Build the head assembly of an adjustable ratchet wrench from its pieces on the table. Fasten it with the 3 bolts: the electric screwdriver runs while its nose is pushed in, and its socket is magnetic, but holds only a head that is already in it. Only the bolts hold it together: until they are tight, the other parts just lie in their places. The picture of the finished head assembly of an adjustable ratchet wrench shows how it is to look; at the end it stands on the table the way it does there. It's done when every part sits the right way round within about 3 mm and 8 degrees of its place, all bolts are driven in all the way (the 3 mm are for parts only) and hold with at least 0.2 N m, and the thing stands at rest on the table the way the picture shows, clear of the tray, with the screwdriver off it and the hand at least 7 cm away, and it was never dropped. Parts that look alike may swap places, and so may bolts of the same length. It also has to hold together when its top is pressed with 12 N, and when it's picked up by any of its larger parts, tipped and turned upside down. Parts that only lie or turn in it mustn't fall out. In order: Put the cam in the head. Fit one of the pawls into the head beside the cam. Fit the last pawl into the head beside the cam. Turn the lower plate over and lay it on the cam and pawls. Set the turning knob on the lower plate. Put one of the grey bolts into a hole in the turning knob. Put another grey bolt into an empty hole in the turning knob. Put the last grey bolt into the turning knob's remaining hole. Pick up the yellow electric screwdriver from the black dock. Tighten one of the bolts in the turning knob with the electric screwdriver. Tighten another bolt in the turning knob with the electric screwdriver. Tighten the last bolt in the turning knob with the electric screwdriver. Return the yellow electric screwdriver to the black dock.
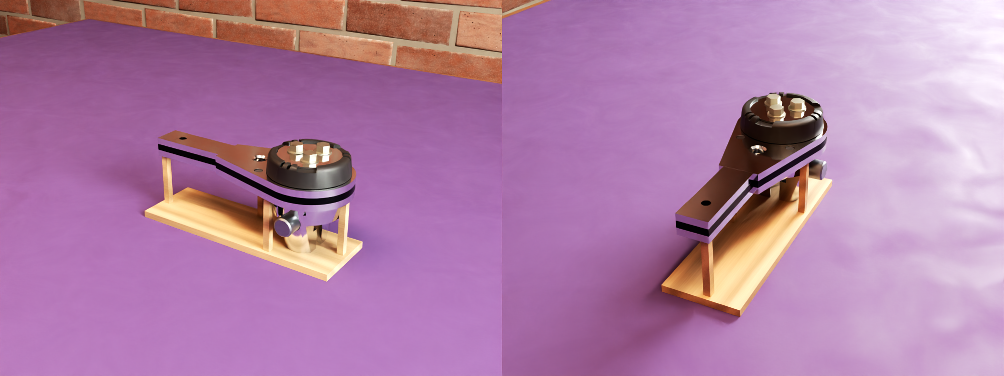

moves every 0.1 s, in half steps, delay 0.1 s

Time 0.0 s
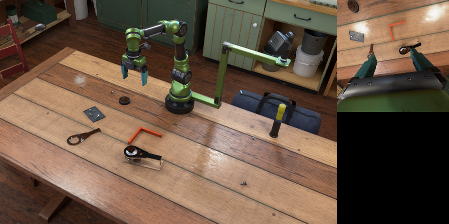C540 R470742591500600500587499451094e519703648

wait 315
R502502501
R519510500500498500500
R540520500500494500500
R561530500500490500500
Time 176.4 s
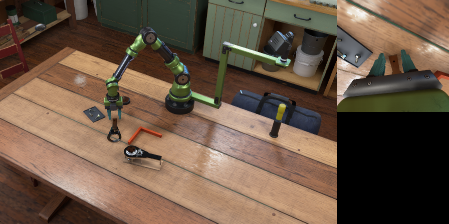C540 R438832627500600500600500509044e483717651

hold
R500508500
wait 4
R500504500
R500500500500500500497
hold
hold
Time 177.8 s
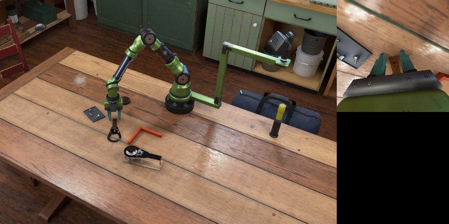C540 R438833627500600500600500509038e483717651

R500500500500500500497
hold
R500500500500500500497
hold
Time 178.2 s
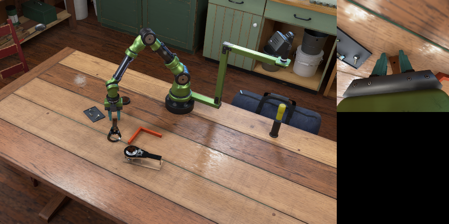C540 R438833627500600500600500509032e483717651

R500500500500500500497
hold
R500500500500500500497
hold
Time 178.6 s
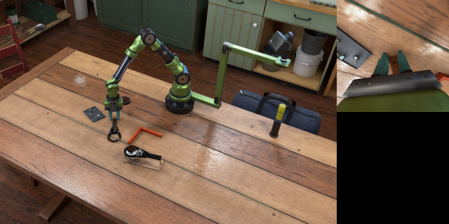C540 R438833627500600500600500509026e483717651

R500500500500500500497
hold
R500500500500500500497
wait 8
R500494500
R501478498
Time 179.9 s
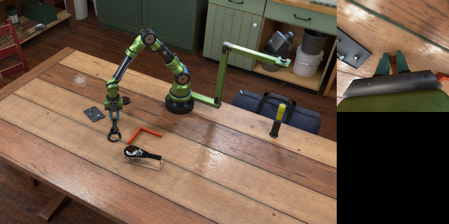C540 R438833627500600500600500509024e483717651

R501458496
R503436489
R502422480
R504418472
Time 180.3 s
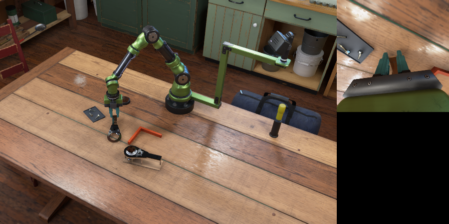C540 R439823625500600500600500508024e491712652

R505420463
R505422455
R505428446
R504436438
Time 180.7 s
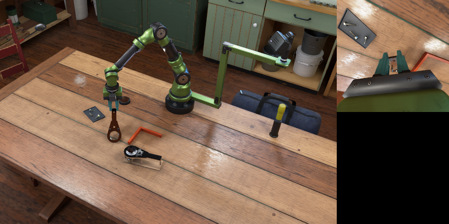C540 R439807618500600500600500508024e496709651

R504444430
R506452423
R508460418
R507472414
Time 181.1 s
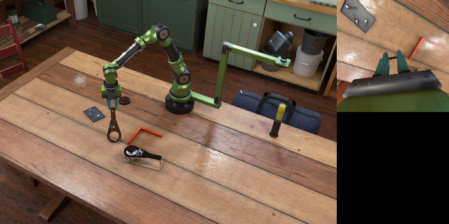C540 R440794603500600501600500509023e498709647

R507482412
R504492411
R504500409
R506508408
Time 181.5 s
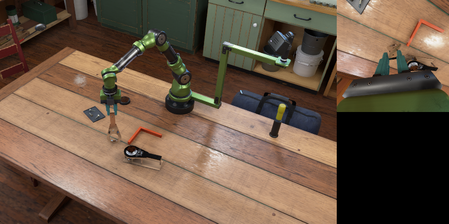C540 R442789582500600500600500509024e492715636

R508518410
R509528412
R508540416
R506550423
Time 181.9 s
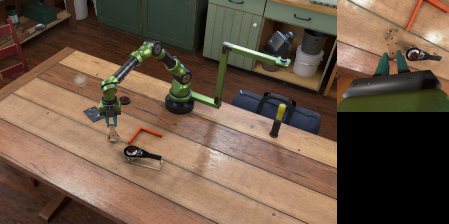C540 R444792563501600500600499509024e488724624

R504558430
R504568436
R503576443500500500500
R502582451
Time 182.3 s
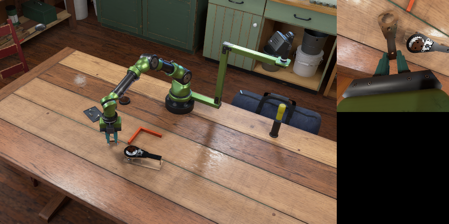C540 R445802549500600500600500509023e485733615

R500582458
R499584469
R499578475
R497568484
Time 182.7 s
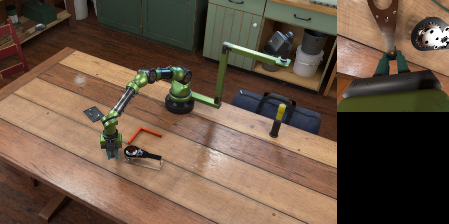C540 R446821539501600500600499509024e483749604

R499554490
R499540496
R500528500
R500516500
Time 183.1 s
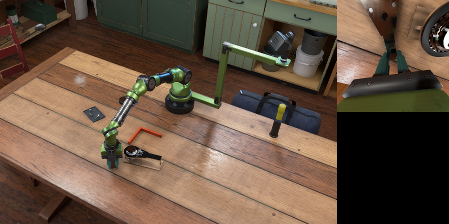C540 R446831537500600500600500509024e483754602

hold
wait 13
R499504502500500500509
hold
hold
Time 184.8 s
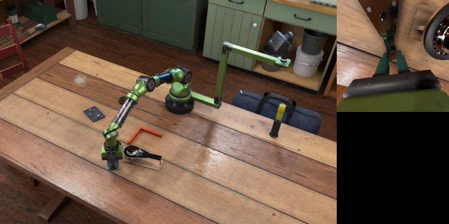C540 R446832537500600500600500509024e483754602

hold
hold
R500498508506500500500
R499496517511500501500
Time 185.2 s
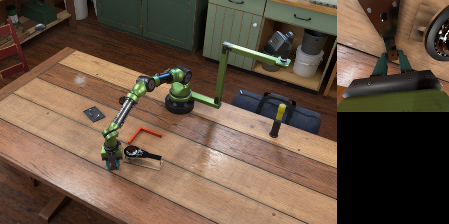C540 R446833537500600500600500509033e482754602

R497494524513500500500
R494492529513500500500
R498494528
R499496525504500501500
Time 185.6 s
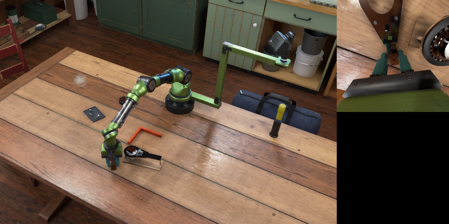C540 R446832542500600509600499509033e483754602

R498498521
R498498515
R500498508
hold
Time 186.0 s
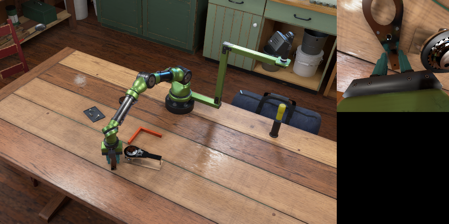C540 R445831546500599510600499509033e483749604

hold
R500502500500500500467
hold
hold
hold
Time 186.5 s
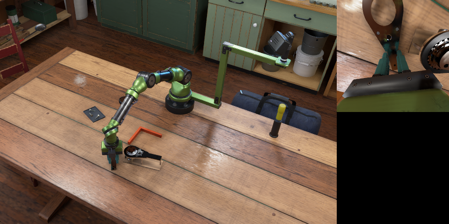C540 R445831547500599510600499509023e483749604

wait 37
R500498500
R499480498
R501458498500498500500
R511436497500490500500
R527424498499480498500
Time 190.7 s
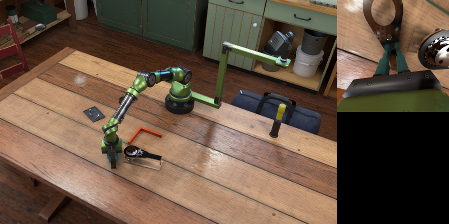C540 R446826546500600510599499510023e484746606

R546422499499466496500
R561424496499452496500
R572432497496446495500
R577440498496442495500e524448530
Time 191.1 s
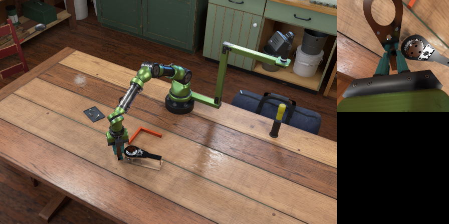C540 R456809545499600507592498538023e490733611

R577456498497440497500
R577470498497440497500
R575492500497444497500
R571508501497448497500
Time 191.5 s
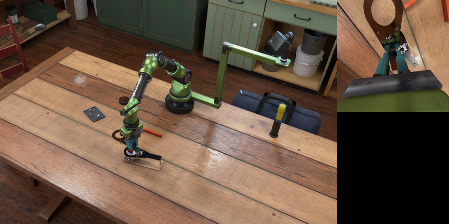C540 R473801545500600503567498575023e495725616

R563518500498454499500
R553520496498460499500
R546522494498466499500
R538522495498472501500
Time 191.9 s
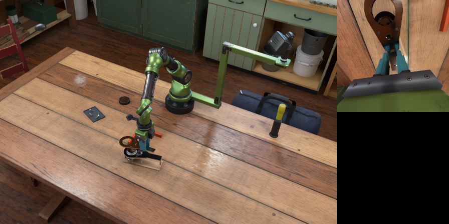C540 R486805545501600501538499592023e497723617

R525524499498482501500
R513526500500492500500
R504518501
hold
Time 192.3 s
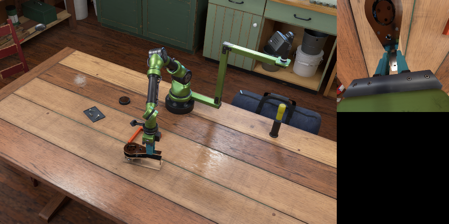C540 R491810544501600500528500596023e497724616

hold
R500498500499500502500
hold
hold
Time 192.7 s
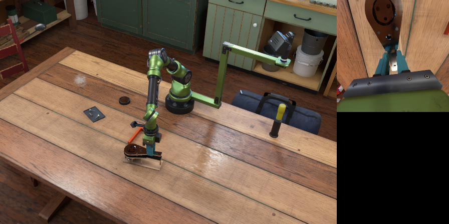C540 R491811544501600500528500596023e497724616

hold
hold
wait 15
R498496501499500498500
R498494501498500494500
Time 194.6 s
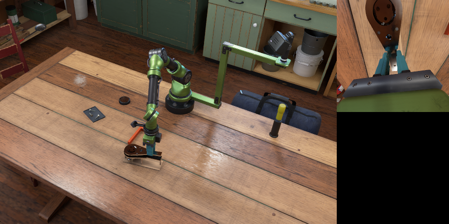C540 R491811544500600500527500596023e497724616

R498494501497500490500
R500494500497500489500
R500494500496500487500
R500498500497500490500
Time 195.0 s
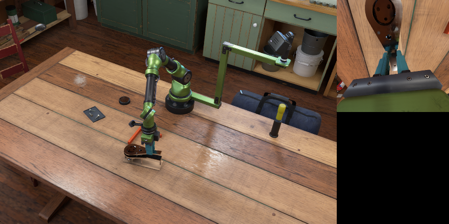C540 R490810544508600497527501596023e494724618

R501504502
hold
R499504502
hold
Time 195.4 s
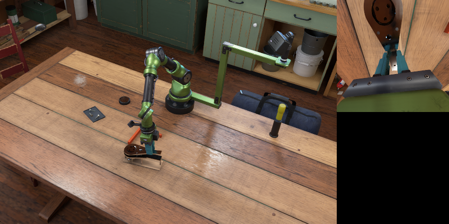C540 R490810545510599497527501596023e493724618

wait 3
R500500500
hold
hold
R498500501
hold
R497500503
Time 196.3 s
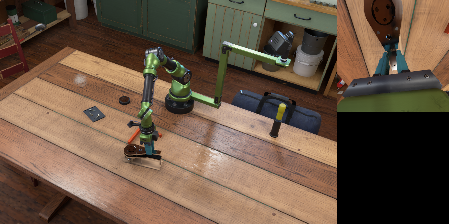C540 R490811545510599496527501596023e493724618

R498502501501500504500
R500504500502500508500
R501506498503502511500
R503506497503500511500
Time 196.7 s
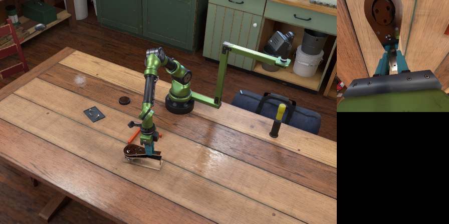C540 R490812545505600498528501596023e495724617

R503506497503500511500
R501504498503500511500
R501502498501500510500
hold
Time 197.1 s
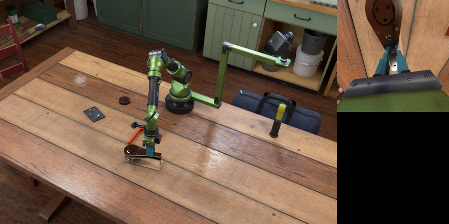C540 R490813544498600500528500596023e497724615

R500500500
hold
hold
R500498500499500498500
R500496500497500490500
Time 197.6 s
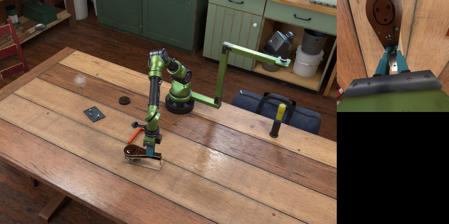C540 R490813544497600500528501596023e497724615

R502496499496500487500
hold
R504502499
hold
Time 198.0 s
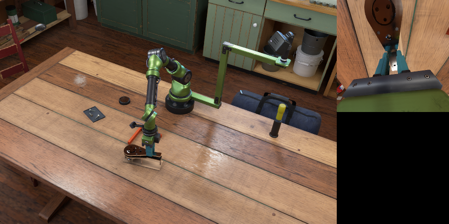C540 R490813545503600498528501596023e495724616

R502502499
hold
R500500500
R498500501
hold
